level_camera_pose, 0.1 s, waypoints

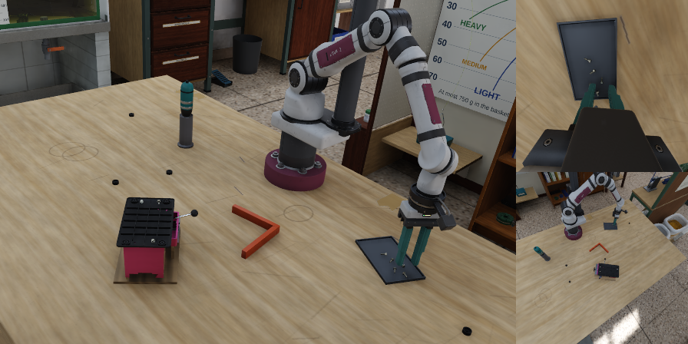R 384 667 861, 0 100 0, 99 0 12, 24. Camera 699, 5 49 87, 100 -9 0
R596667465500600500599500512024

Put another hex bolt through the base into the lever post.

R596668465500600500599500513010
